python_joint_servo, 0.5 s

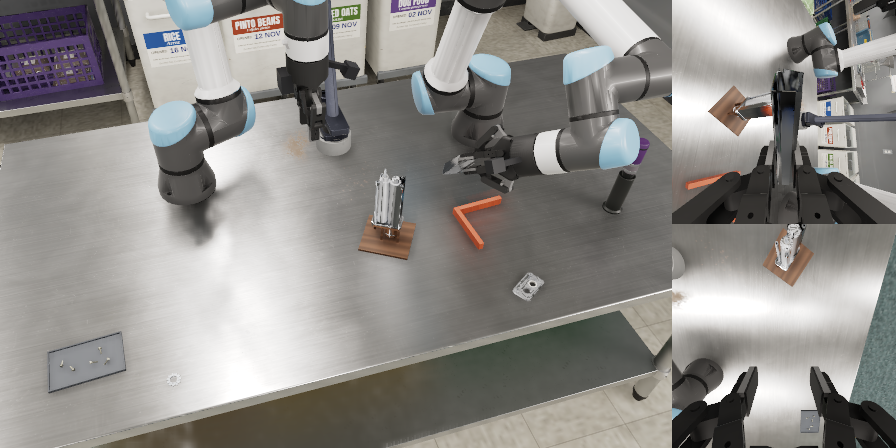R joints 21 -12 97 84 90 -72, 383 -152 377, 0 -1 -100, 100 6 0, 52. L joints 2 21 75 47 57 -85, 509 141 310, -65 -52 -55, -62 -5 78, 14. Camera 1279 -348 1043, -67 19 -72, 27 96 -1
right.servo_j([0.374, -0.216, 1.686, 1.468, 1.579, -1.252])
right.gripper.move(0.052)
left.servo_j([0.030, 0.375, 1.301, 0.817, 0.996, -1.490])
left.gripper.move(0.014)

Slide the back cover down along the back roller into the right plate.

right.servo_j([0.587, -0.046, 1.459, 1.409, 1.577, -1.652])
left.servo_j([0.121, 0.325, 1.403, 0.792, 0.869, -2.105])
left.gripper.move(0.000)
